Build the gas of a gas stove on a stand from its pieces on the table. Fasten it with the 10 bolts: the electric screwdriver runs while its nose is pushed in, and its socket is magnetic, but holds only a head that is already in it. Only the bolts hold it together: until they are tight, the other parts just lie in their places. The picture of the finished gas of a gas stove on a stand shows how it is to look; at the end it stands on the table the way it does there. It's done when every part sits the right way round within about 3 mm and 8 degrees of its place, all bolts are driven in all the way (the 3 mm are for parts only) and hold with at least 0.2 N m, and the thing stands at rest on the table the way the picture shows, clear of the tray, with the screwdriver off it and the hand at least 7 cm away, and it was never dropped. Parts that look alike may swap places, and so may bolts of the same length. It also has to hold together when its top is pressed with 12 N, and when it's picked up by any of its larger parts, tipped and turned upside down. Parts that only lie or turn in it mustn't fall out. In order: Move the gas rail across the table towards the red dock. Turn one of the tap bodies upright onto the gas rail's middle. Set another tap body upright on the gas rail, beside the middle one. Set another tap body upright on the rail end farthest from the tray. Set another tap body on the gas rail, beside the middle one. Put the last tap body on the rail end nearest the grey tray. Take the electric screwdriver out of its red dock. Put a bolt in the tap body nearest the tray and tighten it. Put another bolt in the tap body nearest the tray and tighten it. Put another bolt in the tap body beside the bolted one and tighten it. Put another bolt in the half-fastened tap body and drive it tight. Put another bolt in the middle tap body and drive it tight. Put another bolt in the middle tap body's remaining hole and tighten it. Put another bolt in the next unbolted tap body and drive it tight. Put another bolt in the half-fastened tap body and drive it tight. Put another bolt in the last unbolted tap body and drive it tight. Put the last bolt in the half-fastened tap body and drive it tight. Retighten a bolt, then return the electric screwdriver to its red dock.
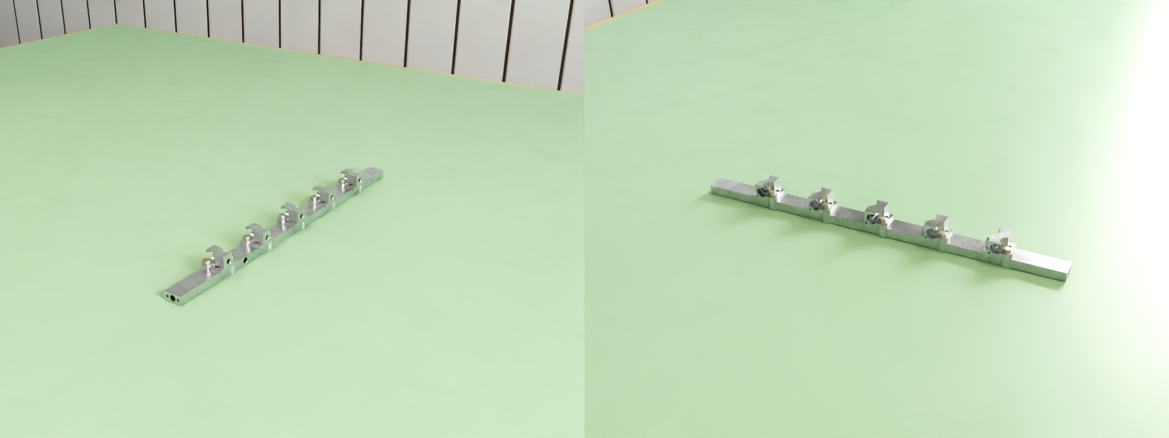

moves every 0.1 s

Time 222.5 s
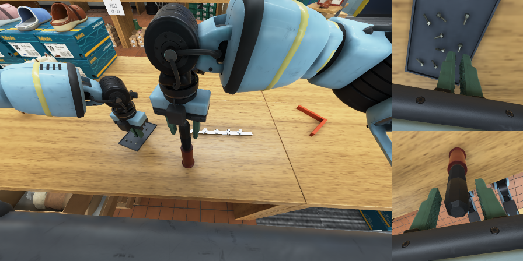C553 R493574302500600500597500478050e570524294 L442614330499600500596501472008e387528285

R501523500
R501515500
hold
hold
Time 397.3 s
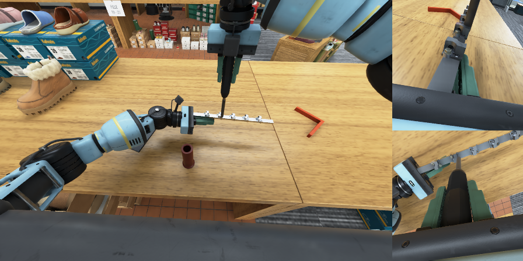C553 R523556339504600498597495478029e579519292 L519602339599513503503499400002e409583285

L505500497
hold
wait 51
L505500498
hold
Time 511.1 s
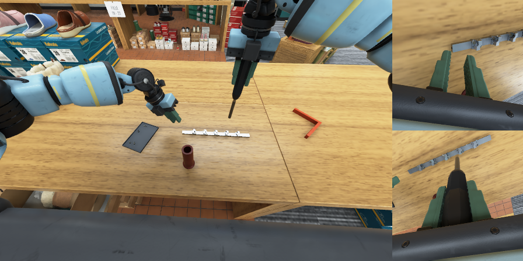C553 R534560340499600498598500478028e590523291 L479610346542591498588459475020e401543295

L467502504488472510496
L467501504490471510500e493485497
Re500498499 L468500503491471510500
L468500503492471510500
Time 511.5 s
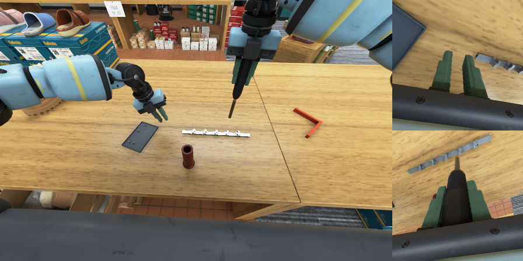C553 R534558340499600498598500478028e590521290 L464609347529596498594472521016e398536293

L467500505493471510496
L468502505493470509500
L469503505494470509500
L472505504496470510500e500490499
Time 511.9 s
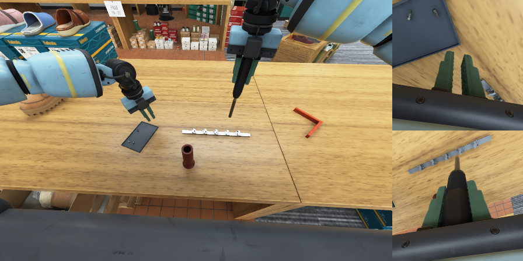C553 R534558340499600498598501478028e590520290 L450609349516599499577488563012e396532292

L475507504497470510497
L482512502498471509506
L490517502499473508515
L495521500500481506500
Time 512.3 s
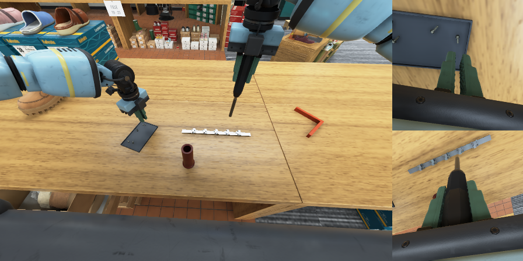C553 R534556340499600498598500478028e590520290 L442613350503600500543499590010e398529293

L498518500500489503500
L500510500500495501485
L500503500
hold
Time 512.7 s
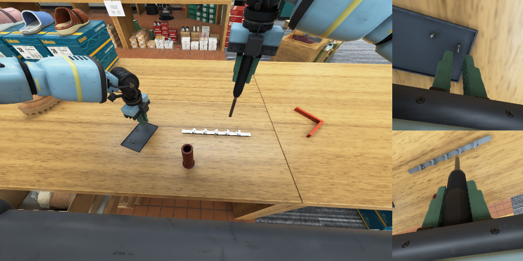C553 R534557340499600498598500478028e590520290 L441618350500600500534500594008e400531294

hold
hold
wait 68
L500502500
L499508500
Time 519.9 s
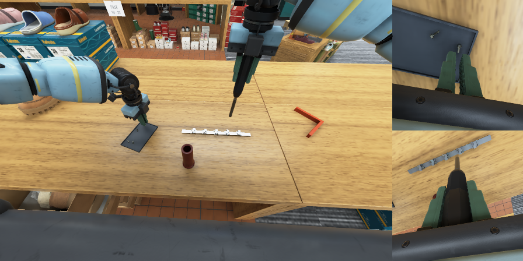C553 R534557340499600498598500478028e590520290 L441619350500600500534500594008e400531294

L499513499
L499512499
L499507500
L500503500
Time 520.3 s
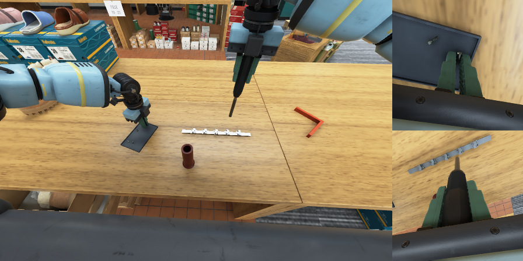C553 R534557340499600498598500478028e590520290 L441623350500600500534500594008e400534294

hold
hold
L500500500500500500492
hold
hold
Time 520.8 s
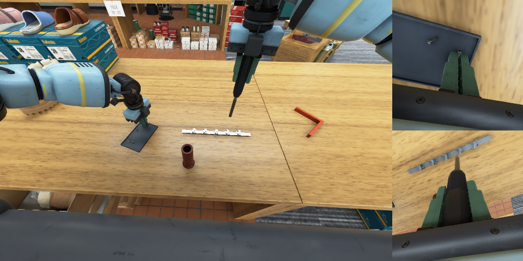C553 R534557340499600498598500478028e590520290 L441623350500600500534500594002e400534294

hold
hold
hold
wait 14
L500492500500502499500
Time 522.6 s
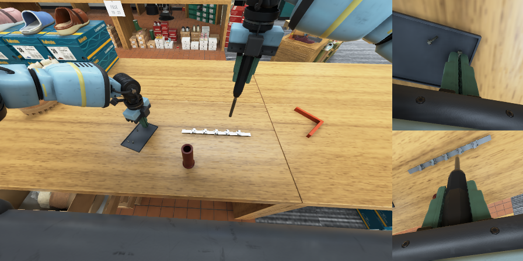C553 R534557340499600498598500478028e590520290 L441623350500600500534500594002e400534294

L500482500500505498500
L501474500500513494500
L504471500501522489500
L511474499502527486500
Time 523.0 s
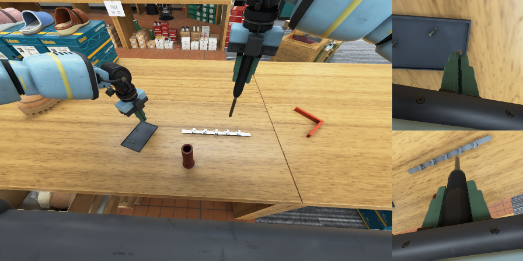C553 R534557340499600498598501478028e590520290 L442612350512599500556493583002e395531291

L519481497503528486500
L525487496505528485500
L529491497506528485500
L531495496508527485500
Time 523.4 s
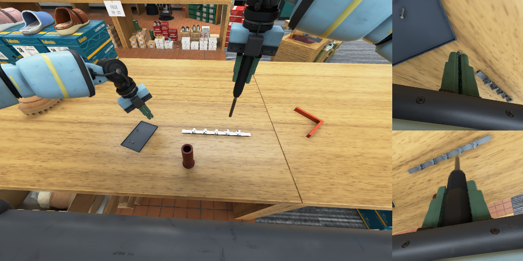C553 R534557340499600498598500478028e590520290 L454606349533594497581473551002e392535290

L534498496510526485500
L534499496511525485500e502514502
L535499495512525485500
L536499495514525484500
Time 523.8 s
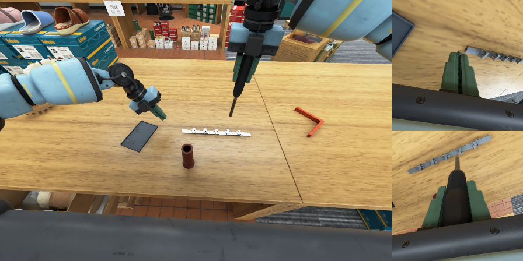C553 R534556339499600498598500478028e590520290 L469606347552585496585448511002e392541290

L537499496515524484500
L537499496516522485500
L538499496517521484500
L536499495518521484500
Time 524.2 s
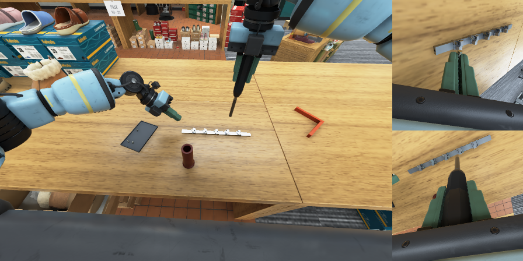C553 R534556339499600498598500478028e590520290 L483605345568574495570434475002e396551291

L535499494520520484500
L535499495521518484500
L536498496521517484500
L536497497522515484500
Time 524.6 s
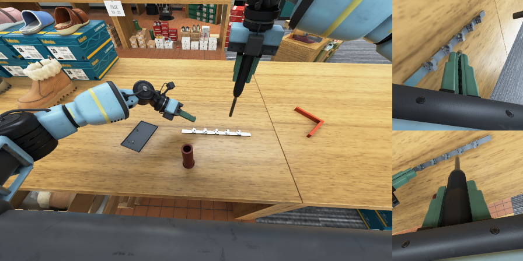C553 R534556339499600498598500478028e590520290 L501604343583555494538435434002e401562292

L536498496524514484500
L536498496525513484500
L536498497525512484500
L536498497525510484500
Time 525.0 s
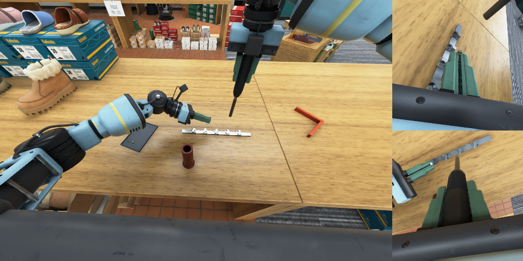C553 R534556339499600498598500478028e590520290 L515604342592538493512456411002e411575291

L535498496525509484500e528526494
L532497496525507484500
L530496496524505486500
L524498497517503490500
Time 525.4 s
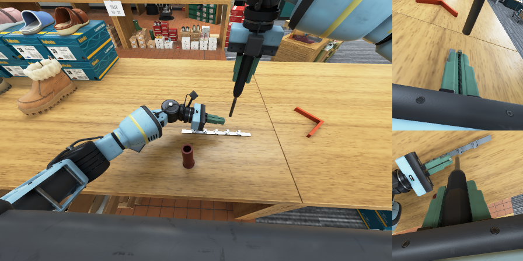C553 R534557339499600498598500478028e590520290 L531603340598517493494494400002e423586288

L518499498509502495500
L510500499504501498500
hold
R500499500
hold
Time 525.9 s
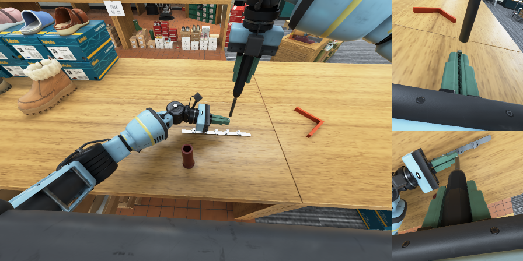C553 R534557340499600498598500478028e590520290 L535603339599515493493499400002e428588287

hold
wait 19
R500501500
R500505499
R500507499
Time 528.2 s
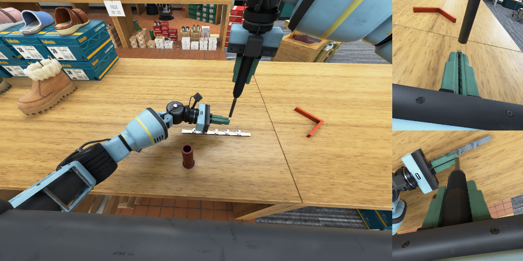C553 R534558339499600498598500478028e590520290 L535603339599515493493499400002e428588287

R501507500
R501506500 L500499500
R500505500
R500504500
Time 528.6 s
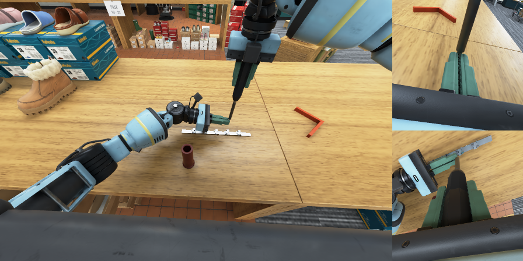C553 R534561339499600498598500478028e591522290 L535603339599515493493499400002e428588287

R500505500
R500506500 L500497500500500498500
R500506500 L501497500500500496500
L501497500500500495500
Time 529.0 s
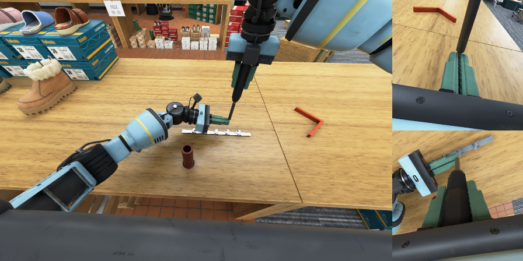C553 R534562339499600498598501478027e591523290 L535603339599513493493499400002e429589287

L501496500500500494500
L501496500500500494500
L501497500499500494500
L501497500499500495500
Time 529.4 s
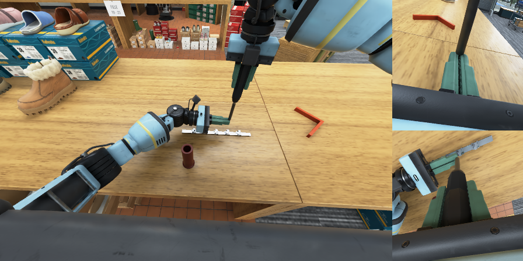C553 R534562339499600498598500478028e591523290 L535603340600506493493499400002e431592285

hold
hold
hold
R500502500
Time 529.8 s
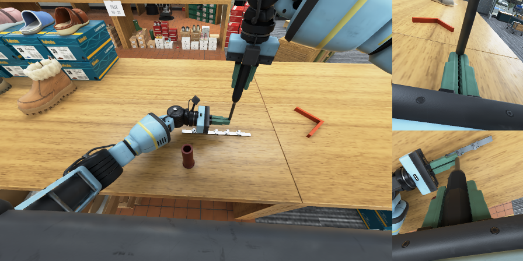C553 R535562339499600498598500478028e591523290 L535603339600504492492499400002e431592285

R500500500
R500498500
R500498499
R500499499
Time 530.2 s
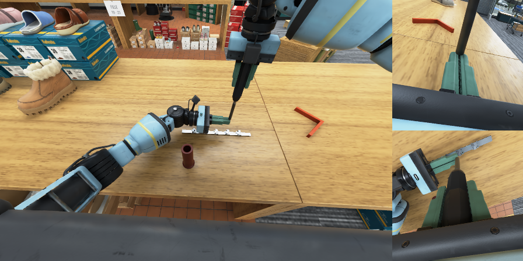C553 R535561339499600498598500478028e591522290 L535602339600504492492499400001e431592285

R500499500
hold
hold
hold
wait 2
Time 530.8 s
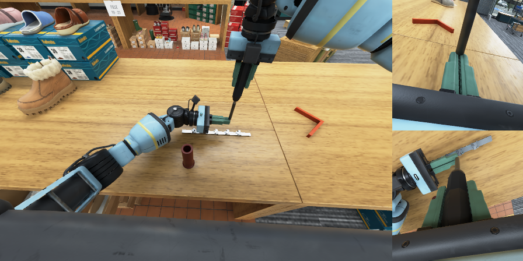C553 R535561339499600498598500478028e591522290 L535602339600504492493499400001e431592284

hold
hold
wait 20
L500501500500500500515
L500501500500500500508
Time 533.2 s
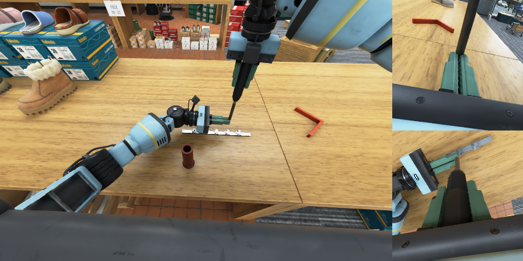C553 R535561339499600498598500478028e591522290 L535602339600504492493499400009e432592284

hold
hold
L499499499
L493500500500500502500
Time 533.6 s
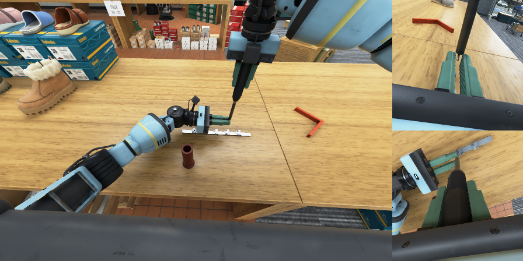C553 R535561339499600498598500478028e591522290 L535602339600503492492499400008e431592284

L487503500501500505516
L484507499502500513500
L483513498501500521517
L486516499502500525500
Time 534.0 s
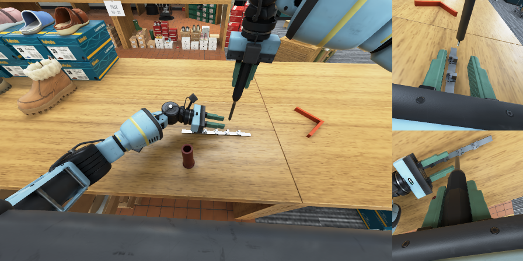C553 R535561339499600498598500478028e591522290 L529605339597522493493499400032e422587287

R500500500 L490519499502500527500
R500506500 L494520499502500527500
R500514500 L497521500502500525500
R500523501 L499518500501500519500
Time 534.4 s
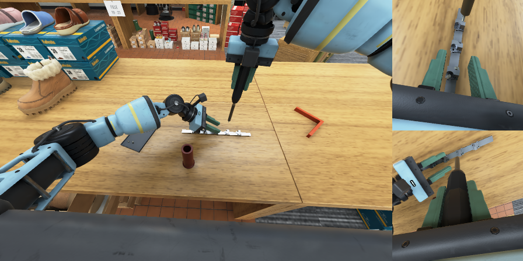C553 R534564340499600498598501478028e592524290 L526614339581558494493500400032e421572295

R500529501 L499514501501500513500
R500526500 L499512501
R500521499 L500510500500500502500
R499514499 L499506499
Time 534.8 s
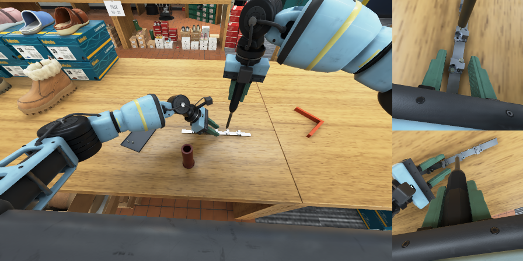C553 R534575340499600498598501478028e593529290 L525620339574567495493500400032e424570296

R499510500 L500502499500500500468
R500505500
hold
R500499500
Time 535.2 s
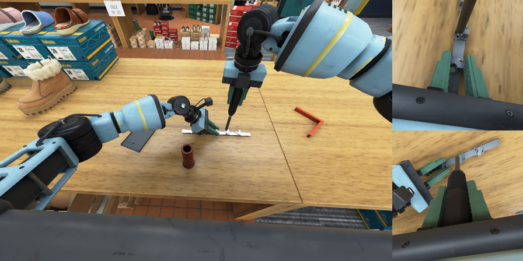C553 R534579340499600498598500478028e593531291 L525620339574567495493500400019e424570296

hold
hold
hold
hold
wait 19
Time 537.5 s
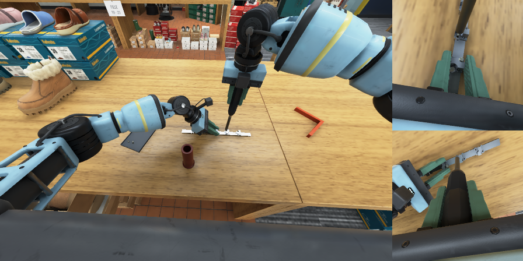C553 R534578340499600498598500478028e593531291 L525620339574567495493500400019e424570296

hold
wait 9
R500500500
R500501500
R500501500
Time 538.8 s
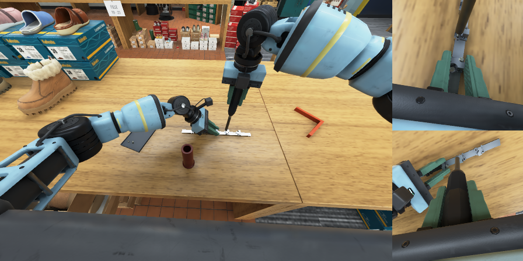C553 R534579340499600498598500478028e593531291 L525620339574567495493500400019e424570296

R499501500
R499502500
R500503500
R500499500
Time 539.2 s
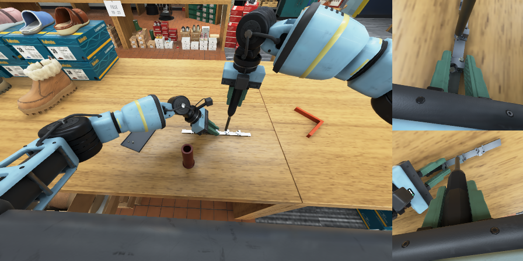C553 R534580340499600498598501478028e593532291 L525620339574567495493500400019e424570296

hold
hold
hold
hold
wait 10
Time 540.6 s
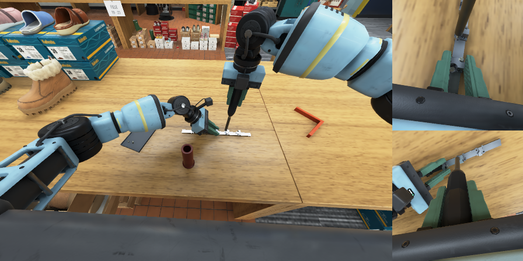C553 R534580340499600498598500478028e593532291 L525620339574567495493500400019e424570296

hold
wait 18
R500499499
R500500499
R501500499
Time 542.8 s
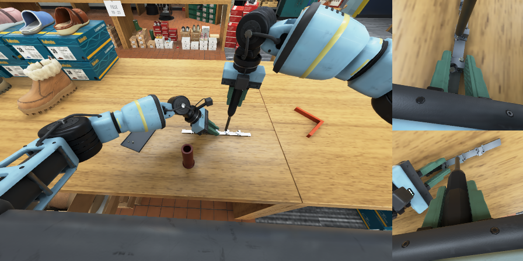C553 R534580340499600498598500478028e593532291 L525620339574567495493500400019e424570296

R501500498
R501500498
R501500499
R500501500
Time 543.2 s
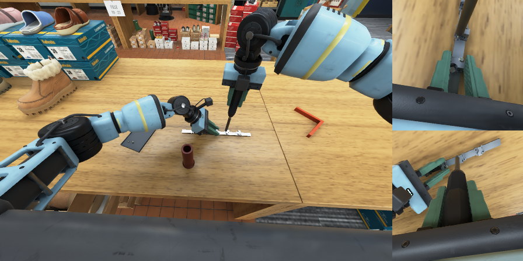C553 R534580339499600499598501478028e594532290 L525620339574567495493500400019e424570296

R500501501
R499502501499500500500
R500502500
R500503499
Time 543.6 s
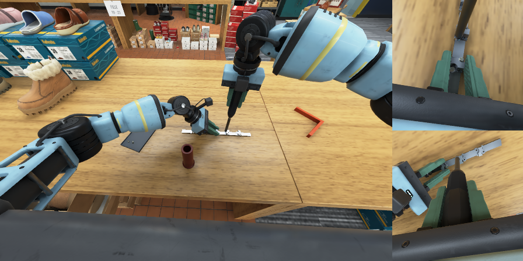C553 R534581340499600498598501478028e593532291 L525620339574567495493500400019e424570296

R500504499
R500499500
hold
hold
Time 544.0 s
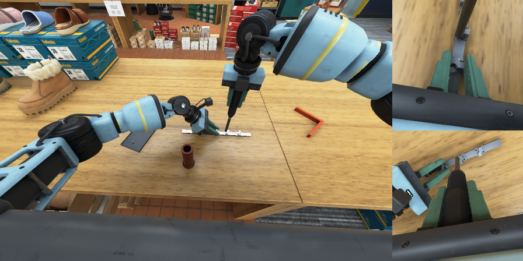C553 R534581340499600498598501478028e594532291 L525620339574567495493500400019e424570296

hold
hold
hold
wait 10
R500502499
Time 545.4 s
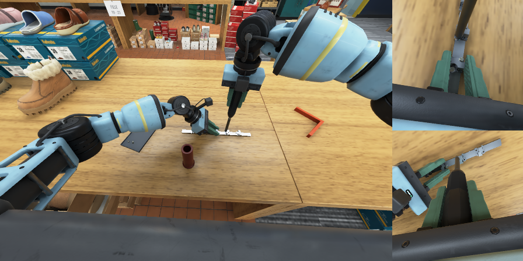C553 R534581340499600498598501478028e594532291 L525620339574567495493500400019e424570296

R500504499
R500507500
R500507500
R500506500
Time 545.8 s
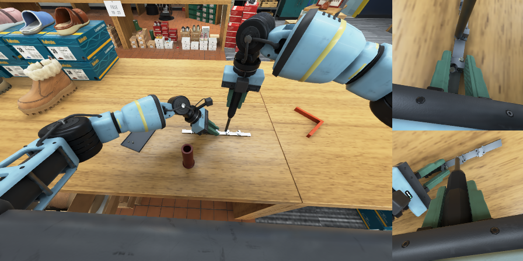C553 R534582340499600498598501478028e594533291 L525620339574567495493500400019e424570296

hold
R500506499
R500507499
hold
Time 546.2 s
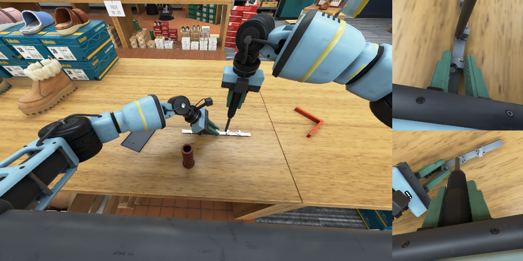C553 R534582340499600499598501478028e594533291 L525620339574567495493500400019e424570296

R500506500
R500507500
hold
hold
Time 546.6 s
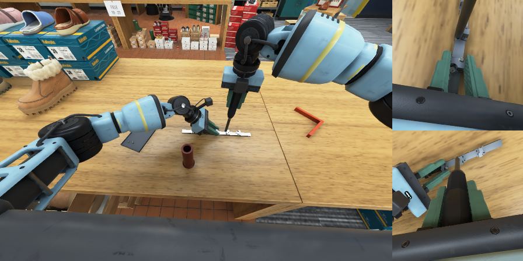C553 R534582340499600498598500478028e594533291 L525620339574567495493500400019e424570296

R500507499
hold
hold
R500507500
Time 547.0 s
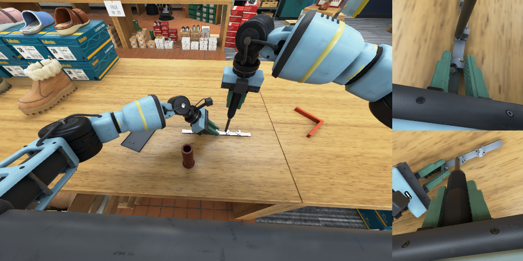C553 R534583340499600499598500478028e594533291 L525620339574567495493500400019e424570296

hold
R500508499
R500507499
hold
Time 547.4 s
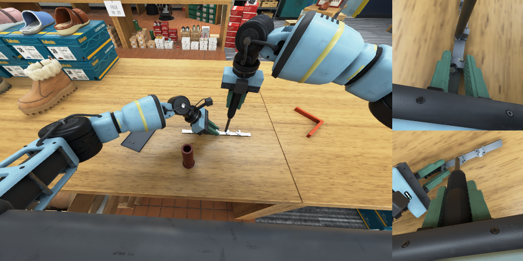C553 R534583340499600499598500478028e594533291 L525620339574567495493500400019e424570296

R500507500
hold
R500508499
hold
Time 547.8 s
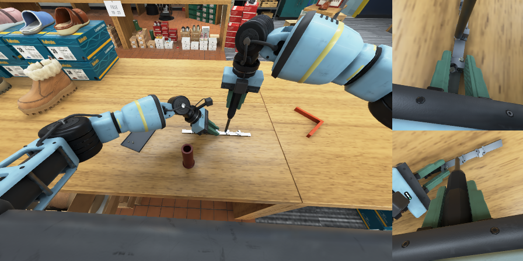C553 R534583340499600498598500478028e594533291 L525620339574567495493500400019e424570296

hold
R500507500
hold
hold
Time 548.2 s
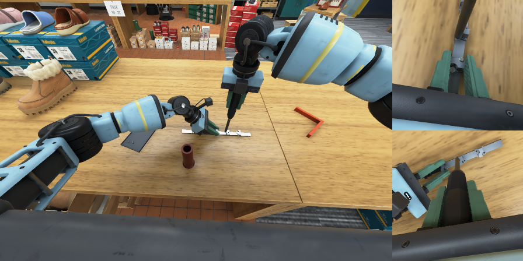C553 R534583340499600498598500478028e594534291 L525620339574567495493500400019e424570296

R500507499
hold
hold
R500507500
